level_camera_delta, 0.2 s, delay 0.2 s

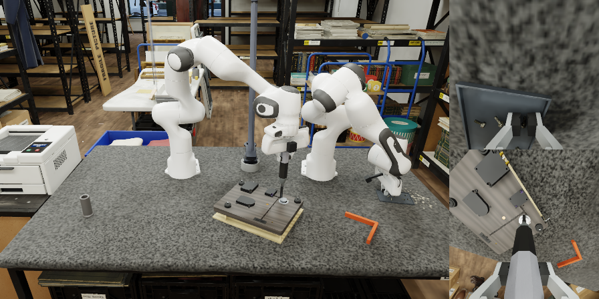R 243 615 1197, 0 100 -1, 92 0 40, 32. L 757 863 1328, -1 100 0, 2 0 100, 8. Camera 879, 0 44 90, 100 0 0

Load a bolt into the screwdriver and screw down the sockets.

R500507500500500500490 L500500500500500500501
